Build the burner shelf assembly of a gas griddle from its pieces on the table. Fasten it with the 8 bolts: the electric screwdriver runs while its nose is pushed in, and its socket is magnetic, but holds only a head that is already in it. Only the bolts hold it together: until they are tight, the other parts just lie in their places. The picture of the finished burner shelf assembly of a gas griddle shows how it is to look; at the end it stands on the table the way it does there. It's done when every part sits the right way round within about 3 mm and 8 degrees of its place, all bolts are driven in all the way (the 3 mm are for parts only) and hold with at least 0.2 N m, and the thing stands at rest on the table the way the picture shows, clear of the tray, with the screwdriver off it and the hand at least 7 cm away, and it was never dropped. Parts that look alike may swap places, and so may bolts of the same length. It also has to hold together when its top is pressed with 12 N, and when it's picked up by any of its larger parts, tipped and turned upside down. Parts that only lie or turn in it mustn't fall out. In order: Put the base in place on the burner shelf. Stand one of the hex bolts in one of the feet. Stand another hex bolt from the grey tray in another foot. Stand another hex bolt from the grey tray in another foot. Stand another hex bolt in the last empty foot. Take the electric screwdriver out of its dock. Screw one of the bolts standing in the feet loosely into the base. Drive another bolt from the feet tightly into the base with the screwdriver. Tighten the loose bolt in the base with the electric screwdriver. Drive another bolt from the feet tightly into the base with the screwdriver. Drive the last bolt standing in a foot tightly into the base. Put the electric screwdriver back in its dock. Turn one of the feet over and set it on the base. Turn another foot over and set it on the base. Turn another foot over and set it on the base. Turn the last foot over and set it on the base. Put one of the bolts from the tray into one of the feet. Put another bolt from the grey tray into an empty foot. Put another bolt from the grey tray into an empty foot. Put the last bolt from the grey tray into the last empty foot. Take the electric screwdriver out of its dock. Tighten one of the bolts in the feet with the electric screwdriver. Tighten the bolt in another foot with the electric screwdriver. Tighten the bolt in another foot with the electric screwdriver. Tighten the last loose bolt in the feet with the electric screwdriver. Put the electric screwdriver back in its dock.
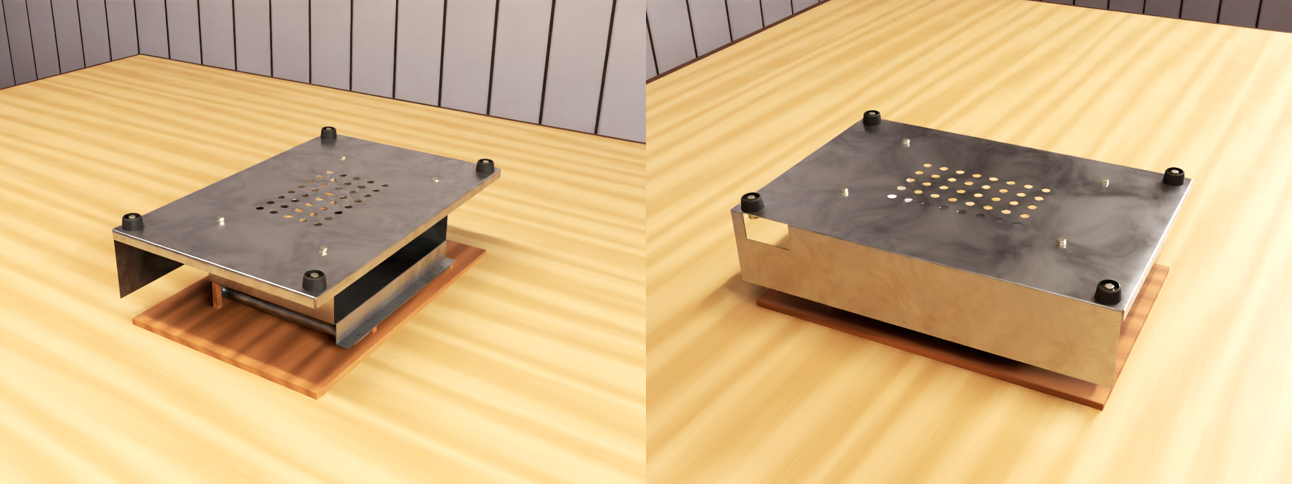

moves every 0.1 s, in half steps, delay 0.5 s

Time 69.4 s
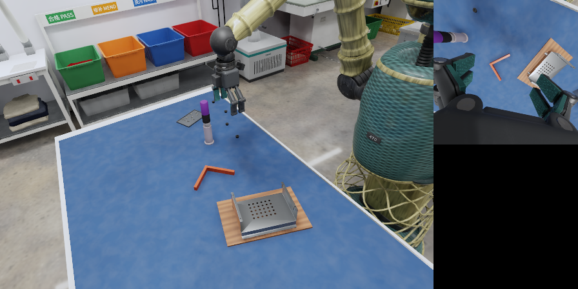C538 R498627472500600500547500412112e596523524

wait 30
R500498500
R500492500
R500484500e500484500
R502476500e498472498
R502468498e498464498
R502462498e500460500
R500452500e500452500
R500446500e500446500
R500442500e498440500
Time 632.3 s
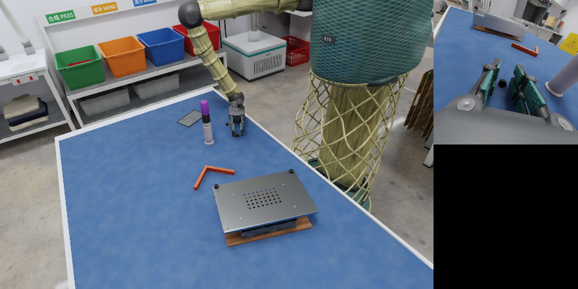C538 R506698532497525403400500503028e464573577

R501498490534500499500
R501498490534498501500
R501498490534498501500
R501502492534500499504
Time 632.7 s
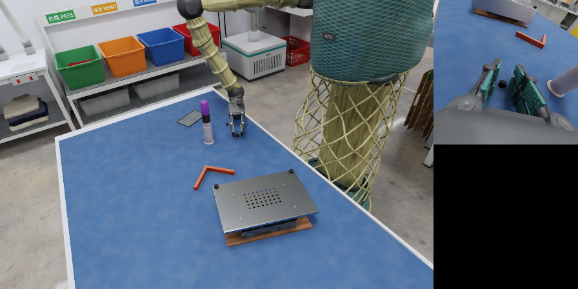C538 R506698530497547412400500503028e466561568

R499502490534500499500
R499500490534500499500
R501502492534500499500
R501502492534500501500
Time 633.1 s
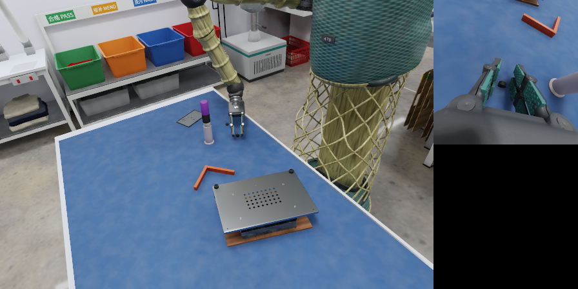C538 R506698528498567426400500502028e472547554

R501502490534500501500
R501504492534500499500
R501506494534500499500
R501506494534500501500
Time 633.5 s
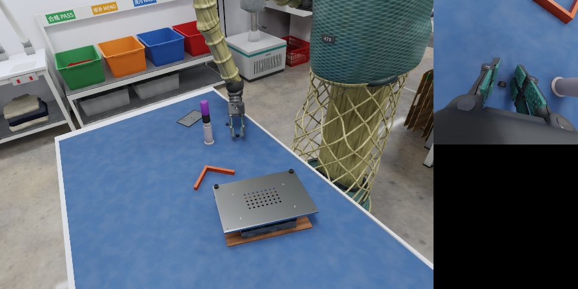C538 R506698526499583445400500502032e481536538

R499506492532500501500
R501504492534500499500
R499506494534500499500
R500508496532500499500
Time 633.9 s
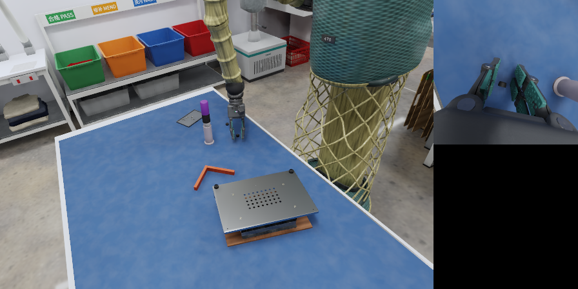C538 R506699525500595468400500502032e493528523

R500506496524500500500
hold
hold
hold
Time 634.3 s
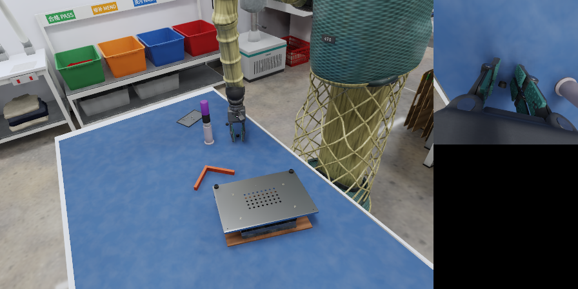C538 R506700524500600492400500503032e505525511

hold
R502500500
hold
hold
